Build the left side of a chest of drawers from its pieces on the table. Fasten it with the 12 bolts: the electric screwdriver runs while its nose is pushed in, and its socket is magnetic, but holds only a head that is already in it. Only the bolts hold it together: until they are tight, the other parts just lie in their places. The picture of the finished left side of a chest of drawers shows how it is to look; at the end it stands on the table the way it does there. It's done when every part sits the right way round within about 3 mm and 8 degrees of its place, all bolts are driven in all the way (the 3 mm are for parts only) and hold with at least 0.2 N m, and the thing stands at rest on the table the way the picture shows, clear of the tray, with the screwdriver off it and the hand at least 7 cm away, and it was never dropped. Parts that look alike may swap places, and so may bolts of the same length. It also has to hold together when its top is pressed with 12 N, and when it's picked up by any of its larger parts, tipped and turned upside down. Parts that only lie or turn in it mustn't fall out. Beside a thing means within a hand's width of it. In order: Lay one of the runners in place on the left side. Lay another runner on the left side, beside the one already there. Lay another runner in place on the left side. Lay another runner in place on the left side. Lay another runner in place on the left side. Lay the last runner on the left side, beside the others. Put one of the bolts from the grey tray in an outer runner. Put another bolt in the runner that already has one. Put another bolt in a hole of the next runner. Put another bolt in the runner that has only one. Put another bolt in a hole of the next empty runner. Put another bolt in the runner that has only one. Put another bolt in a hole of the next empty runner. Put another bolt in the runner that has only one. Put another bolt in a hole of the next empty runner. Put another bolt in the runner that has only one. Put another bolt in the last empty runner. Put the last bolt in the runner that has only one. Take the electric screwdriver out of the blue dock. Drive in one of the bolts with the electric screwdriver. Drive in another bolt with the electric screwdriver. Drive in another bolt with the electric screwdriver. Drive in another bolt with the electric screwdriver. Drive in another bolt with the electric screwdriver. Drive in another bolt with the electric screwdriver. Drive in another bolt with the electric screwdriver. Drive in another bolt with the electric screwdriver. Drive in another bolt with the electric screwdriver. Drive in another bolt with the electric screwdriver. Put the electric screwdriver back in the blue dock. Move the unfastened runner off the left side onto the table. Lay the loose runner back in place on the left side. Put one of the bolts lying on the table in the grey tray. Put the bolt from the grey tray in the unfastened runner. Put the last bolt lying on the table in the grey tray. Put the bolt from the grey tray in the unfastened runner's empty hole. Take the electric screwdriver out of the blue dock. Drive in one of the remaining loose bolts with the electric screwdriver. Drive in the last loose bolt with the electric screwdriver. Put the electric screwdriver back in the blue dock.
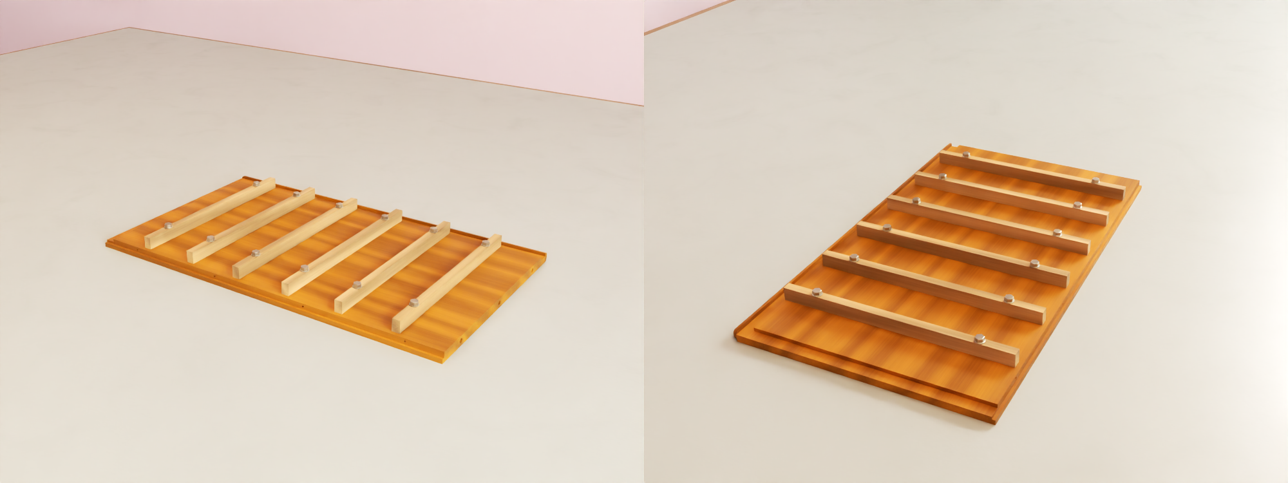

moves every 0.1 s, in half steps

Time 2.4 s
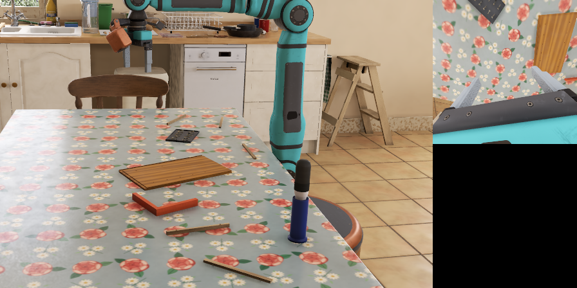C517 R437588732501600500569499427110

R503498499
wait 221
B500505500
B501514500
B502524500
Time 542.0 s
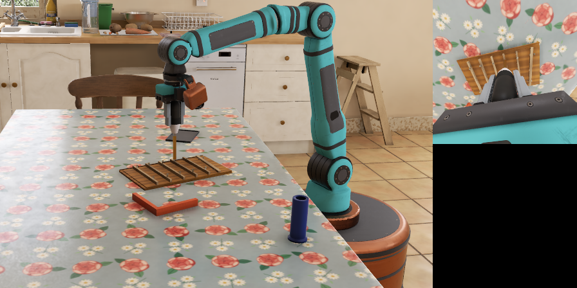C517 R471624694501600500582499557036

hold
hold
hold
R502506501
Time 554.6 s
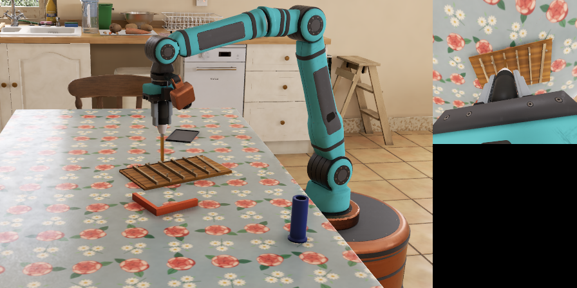C517 R462623688501600500583499556036

hold
hold
hold
hold
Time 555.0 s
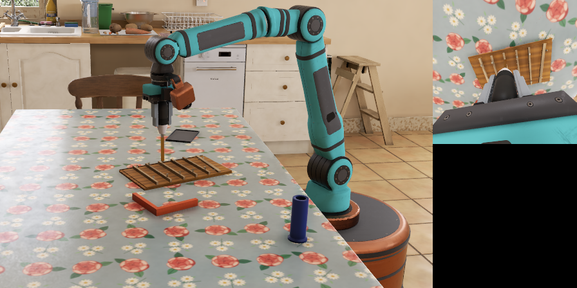C517 R462623688502600500583499556036

hold
R502502501
R502504501
hold
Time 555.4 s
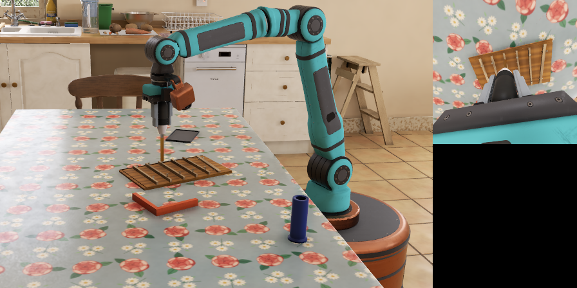C517 R462623688501600500583499556036

hold
R500504500
hold
hold
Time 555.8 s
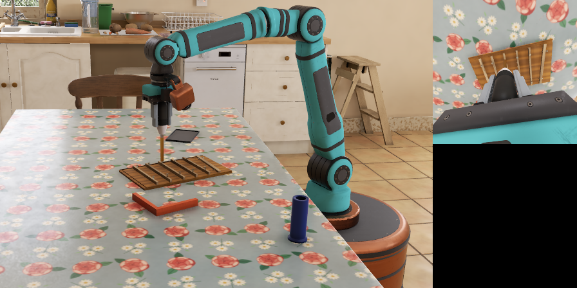C517 R462624688501600500583499556036

R502504501
hold
hold
hold
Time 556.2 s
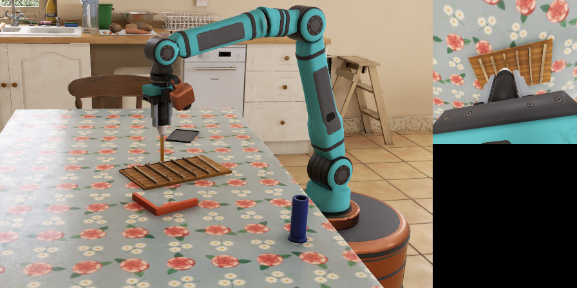C517 R462624688501600500583499556036

hold
hold
hold
R502504501
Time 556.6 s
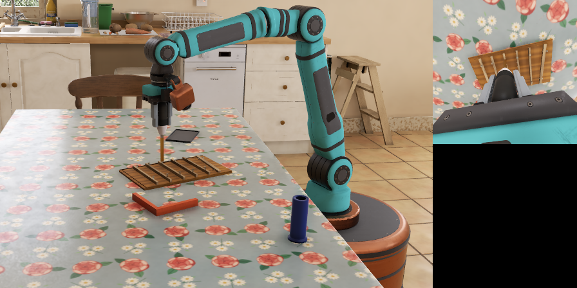C517 R462624688501600500583499556036

hold
R503506499
hold
R503506499
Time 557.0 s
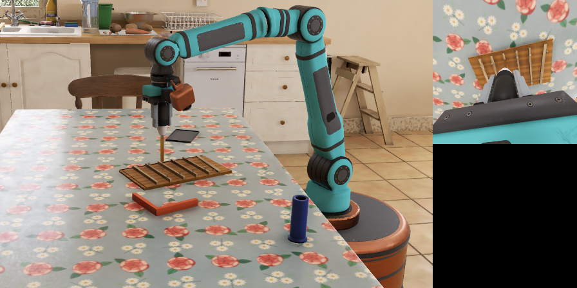C517 R462624688501600500583499556036

R502506501
hold
hold
hold
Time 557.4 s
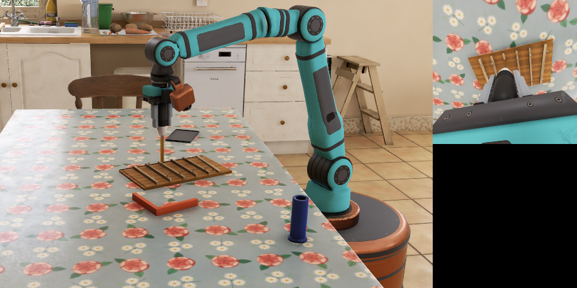C517 R462624688501600500583499556036

hold
hold
hold
hold
